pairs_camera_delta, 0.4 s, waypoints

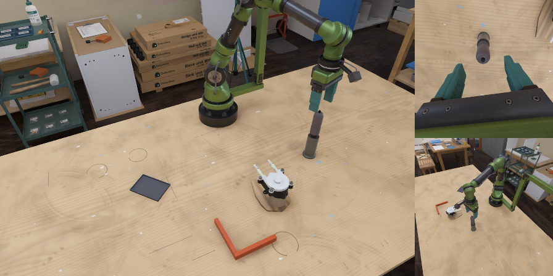R 364 -114 959, 5 76 65, -76 45 -47, 70. Camera 783, -4 -76 -65

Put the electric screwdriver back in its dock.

done
